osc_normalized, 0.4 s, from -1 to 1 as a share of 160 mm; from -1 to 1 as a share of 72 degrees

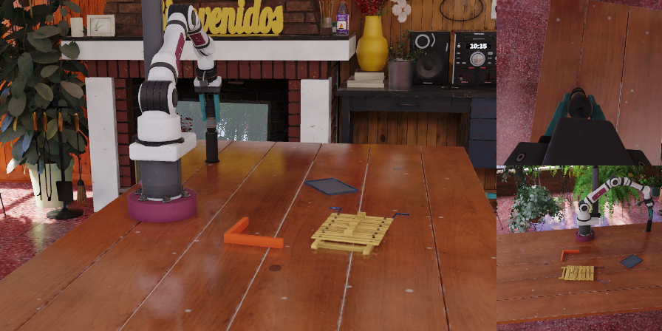R -21 578 148, -1 31 -95, 100 3 0, 33. Camera 556 -1611 514, -20 95 -23, 98 20 -1

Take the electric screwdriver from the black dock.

[-0.008, -0.007, 0.299, 0.000, 0.000, 0.000, 0.98]
